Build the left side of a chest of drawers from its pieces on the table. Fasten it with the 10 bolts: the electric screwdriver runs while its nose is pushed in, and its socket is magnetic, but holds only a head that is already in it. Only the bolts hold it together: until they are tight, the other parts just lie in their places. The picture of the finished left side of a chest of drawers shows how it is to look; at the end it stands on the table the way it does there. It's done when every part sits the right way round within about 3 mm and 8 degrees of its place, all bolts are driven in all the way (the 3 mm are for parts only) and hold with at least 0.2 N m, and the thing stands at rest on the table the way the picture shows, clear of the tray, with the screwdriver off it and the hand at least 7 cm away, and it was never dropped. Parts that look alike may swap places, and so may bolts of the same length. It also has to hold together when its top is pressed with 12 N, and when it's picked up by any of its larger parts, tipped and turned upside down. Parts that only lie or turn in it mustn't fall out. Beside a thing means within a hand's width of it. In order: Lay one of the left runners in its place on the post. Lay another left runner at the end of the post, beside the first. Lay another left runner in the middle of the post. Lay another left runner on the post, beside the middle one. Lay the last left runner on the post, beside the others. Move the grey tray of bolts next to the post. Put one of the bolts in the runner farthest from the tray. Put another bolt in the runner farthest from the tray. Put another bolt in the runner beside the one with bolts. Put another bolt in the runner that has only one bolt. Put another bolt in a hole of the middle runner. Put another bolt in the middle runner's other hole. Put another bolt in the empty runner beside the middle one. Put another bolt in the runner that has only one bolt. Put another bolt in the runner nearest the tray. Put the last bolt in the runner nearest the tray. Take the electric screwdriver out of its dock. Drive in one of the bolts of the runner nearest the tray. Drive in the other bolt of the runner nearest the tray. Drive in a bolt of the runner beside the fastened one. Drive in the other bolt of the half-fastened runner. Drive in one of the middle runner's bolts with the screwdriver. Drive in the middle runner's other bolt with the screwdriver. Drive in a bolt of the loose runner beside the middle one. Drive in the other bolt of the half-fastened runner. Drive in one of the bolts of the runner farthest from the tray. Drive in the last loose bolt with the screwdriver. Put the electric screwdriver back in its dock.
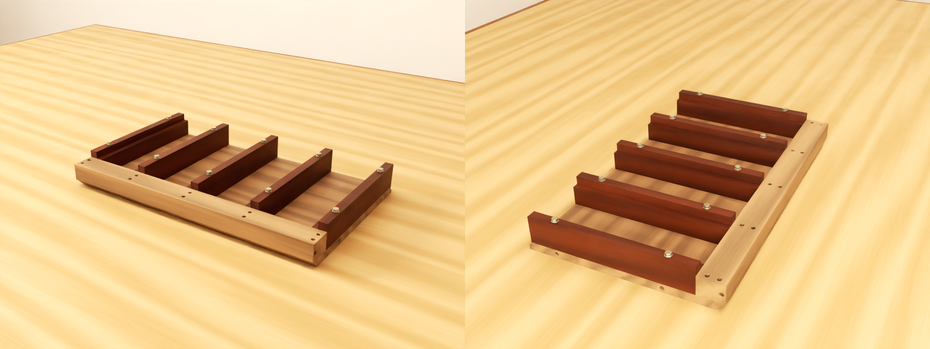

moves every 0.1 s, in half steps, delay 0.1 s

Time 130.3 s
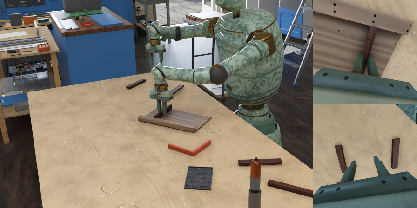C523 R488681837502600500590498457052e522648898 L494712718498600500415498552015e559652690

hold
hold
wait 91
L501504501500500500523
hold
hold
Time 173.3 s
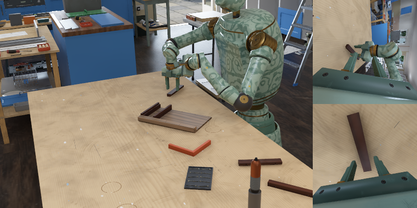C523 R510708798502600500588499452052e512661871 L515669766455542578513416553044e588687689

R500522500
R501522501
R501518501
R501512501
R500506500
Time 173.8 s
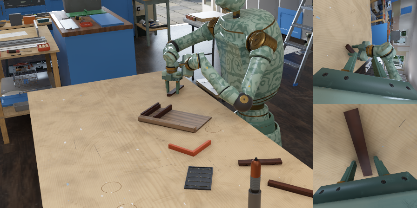C523 R510713798502600500588498452052e513664872 L515669766455542578513416553044e588687689

hold
hold
R501500501499500501465
hold
hold
R501498499
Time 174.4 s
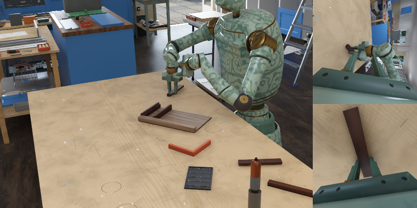C523 R510713798501600499588499452028e514665872 L515669766455542578513416553044e588687689

hold
hold
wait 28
R501494501 L501498499
R501482501 L503500494499500499500
R499462499497502500500 L503502492496498499500
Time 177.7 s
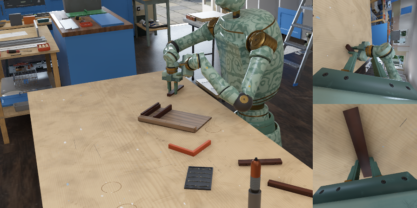C523 R510712798501600499588499452028e513664872 L515669766455543578513416553044e589686688

R499440490490506499500 L504506487492496497500
R500428480480514497500 L506508483487496496500
R501428465467522496500e501488516 L506510477483494494500
R500432452459528493500 L506512475480492492500
R498440442455530492500 L506512472477492492500
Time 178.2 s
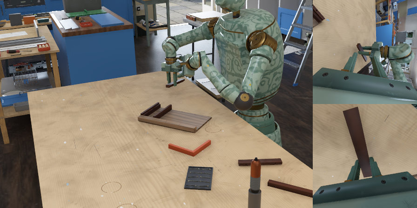C523 R509694791502597477579484441028e512659875 L516672760453554570506423564044e588682683

R497446432453530490500 L507510473479494493500
R497452426452530486500 L506508477484494493500
R495456422452528483500 L503506483490496496500
R495462419453526482500e517552477 L503504489493498499500
R497466418456524482500 L504502493
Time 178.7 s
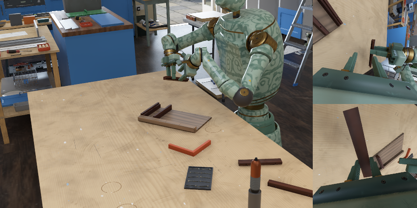C523 R508682774503581442560452436028e515667873 L517674755453564560500432573044e587676679

R498470419465520485500
R498476428475512489500
R498484448486506494500 L500500500
R500492469
R500496486
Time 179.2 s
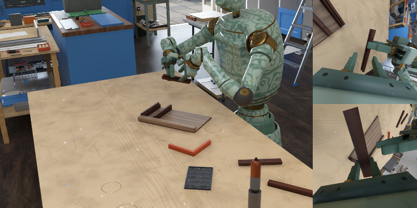C523 R506676757502565424546432443028e515673863 L517674754453565559500432574044e587676679

R501500496
hold
hold
hold
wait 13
L499502504
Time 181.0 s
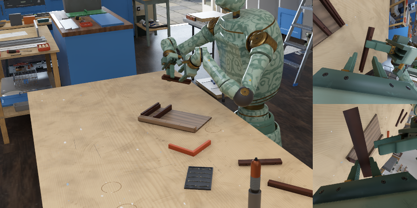C523 R507676756502565424546432443028e515673862 L517674754453565560500432574044e587676679

L493508510
L487514516
L485520521499500499500
L485522521
L487520518e490518524
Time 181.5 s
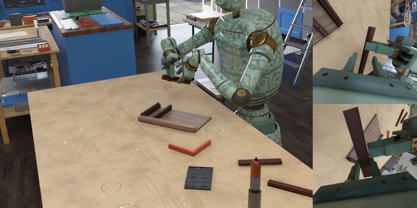C523 R507676756502565424546432443028e515673862 L514679758454566559499433574044e584678683

L490514516
L493510510
L496506507
hold
hold
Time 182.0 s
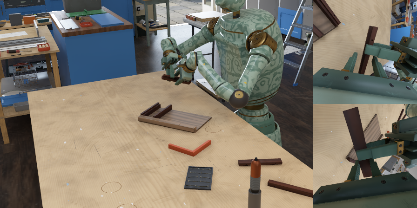C523 R507676756502565424546432443028e515673862 L512681761453566559499433574044e583681686

L501500501500500500463
hold
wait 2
L501498499
hold
hold
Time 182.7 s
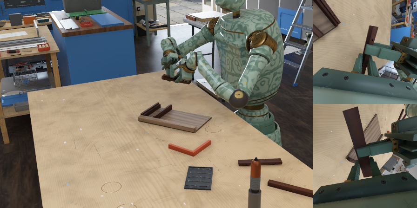C523 R507676756502565424546432443028e515673862 L512682761453566559499433574015e583681686

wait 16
L501498501500500500500
hold
hold
hold
hold
hold
hold
hold
R500498500500500500524
hold
hold
hold
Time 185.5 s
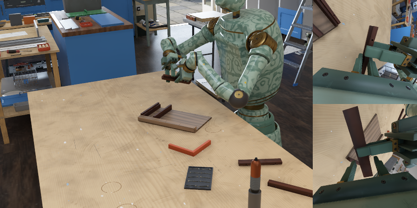C523 R506676756502565424546432443052e515673862 L512682761454566559499433574015e583681686

R503498503
R503490511
R501480524
R500466542
R499460558503498503500 L500500497
R492468574509494506500e500464557 L499500484499502501500
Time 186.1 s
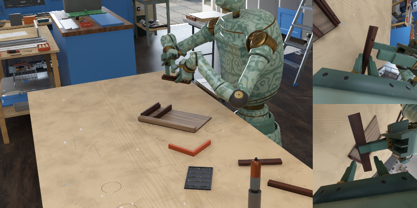C523 R506669765501566425547433443052e514668870 L512682761454566559499433574015e583681686

R485482583516488510500 L497504469493506504500
R482496586524482515500 L497508455479520510500
R479506584530478518500 L497510449466532514500
R478512582533478518500 L497510455462540516500
R478514582534476517500 L497510460462542516500
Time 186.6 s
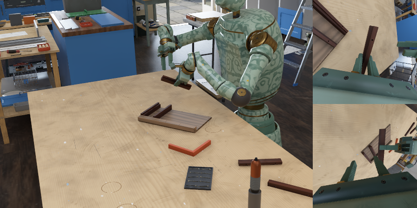C523 R502669786502580441564453439052e515657883 L510684750459574554522451584015e584676681

R479516581533474515500e503470525 L498508465460544514500e484478493
R478518579534474514500 L500508463462544513500
R476520581533474513500 L498508465465546513500
R476518581534472511500 L500506463465546513500
R479520581534470508500 L500506463465548510500
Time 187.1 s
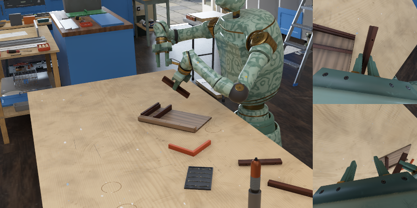C523 R496674807502594467582480447052e517649890 L510686741469585542562485577015e581670679

R476518581533470507500 L500508463467550507500
R476518581533472507500 L498510465469550506500
R476518581531472506500 L500510466469550506500e486488503
R478518582528476503500 L501510465470552504500
R479516575521482501500 L498512465473552502500
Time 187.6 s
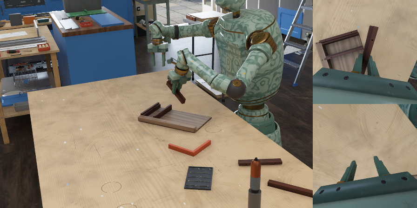C523 R490680831502600496595497468052e520645896 L510689731481595527593508536015e577665678

R485512555513490501500 L498514465473552499500
R490508535e513506513 L500514466473554499500
R496502516 L500514466476556499500
R500500506 L500514466477556497500e489500509
L501516467480554494500
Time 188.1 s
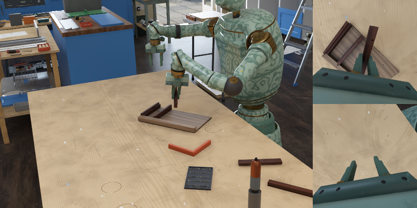C523 R488681837502600500596498471052e522645899 L510694723493599511598509483015e574663680

L501522467480554492500
L498532465482552493500
L498544462484544493500
L497552469491526494500e507538518
L499554482
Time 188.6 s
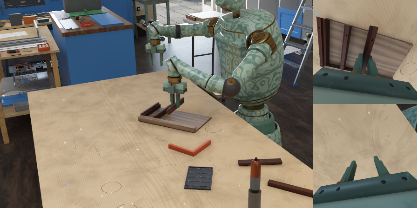C523 R488681837502600500596498471052e522645899 L510704715502600500586499449015e573667683

L501542493499500501500
L501528499
L501514501
hold
hold
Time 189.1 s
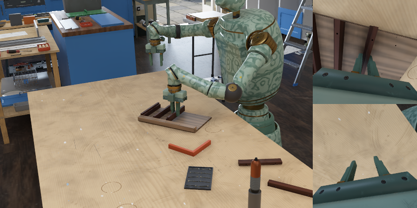C523 R488681837502600500596498471052e522645899 L510711714501600500586499449015e575673685

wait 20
L500498500
L499500496
L497502494
L499504496
L500506497
L500508500
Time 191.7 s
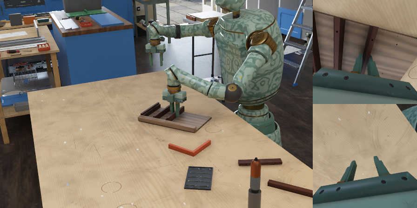C523 R488681837502600500596498471052e522645899 L509711713501600500586499449015e575673686

L500506500
L500504500500500500500
hold
R500500500
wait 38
L501504501500500500523
hold
hold
hold
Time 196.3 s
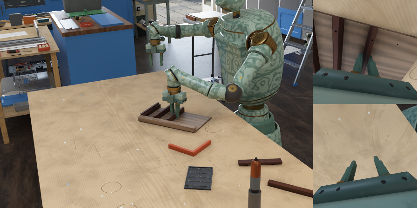C523 R488681837502600500596498471052e522645899 L509712713501600500586499448015e575674686

hold
hold
L501500499
L501488499
L501474499
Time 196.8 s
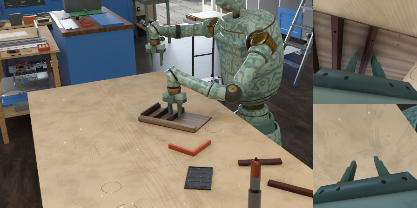C523 R488681837502600500596498471052e522645899 L509712713501600500586499448038e575673686

L500454500
L501438501
L501440501
L501454499
L500474500
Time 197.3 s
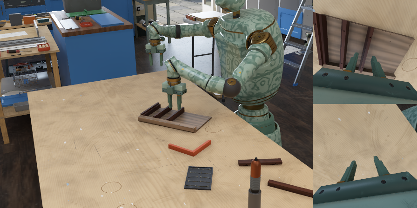C523 R488681837502600500596498471052e522645899 L509699713501600500586499448038e573664681

hold
hold
hold
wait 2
B500503500
B500508500
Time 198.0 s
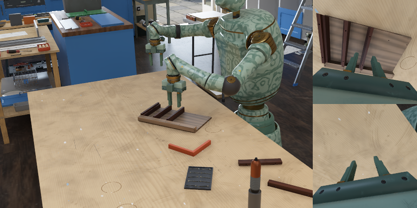C523 R488681837502600500596498471052e523645898 L509698713501600500586499448038e572663680

B500515500
B500522500
B500529500
B500536500
B500542500
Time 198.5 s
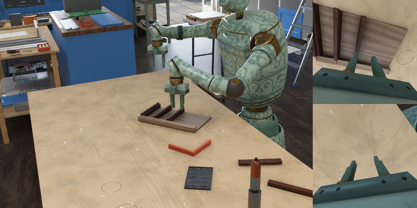C523 R492681824502600500596498471052e527645886 L514698700502600500586499448038e577663668

B500547500
B500552500
B500557500
B500562500
B500565499
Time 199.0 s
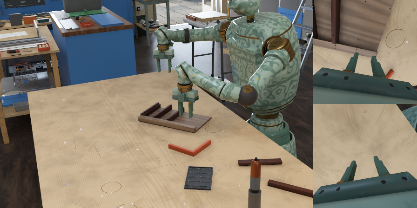C523 R502681797502600500596498471052e537645859 L524698673501600500586499448038e586663641

B500567499
B500570500
B500571500
B500572500
B500572500
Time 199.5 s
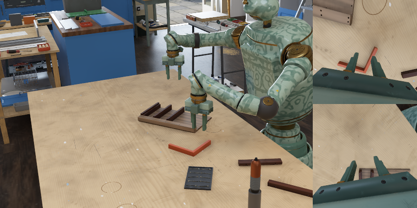C523 R515681762502600500596498470052e549645824 L536698638501600500586499448038e599663606

B500571500
B500569500
B500567500
B500564500
B500561500
